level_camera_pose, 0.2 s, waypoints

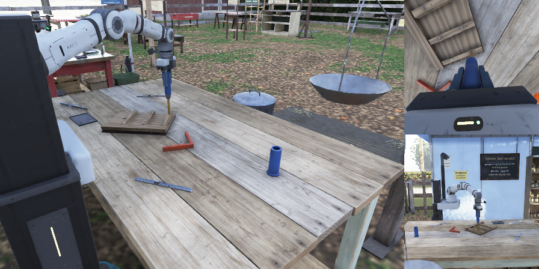R -172 376 1367, 0 100 0, 38 0 92, 32. Base. Camera 578, 0 44 90, 100 0 0
R457594592500600500538500592032 B500500500

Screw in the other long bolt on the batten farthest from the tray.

R457596592500600500538500592000
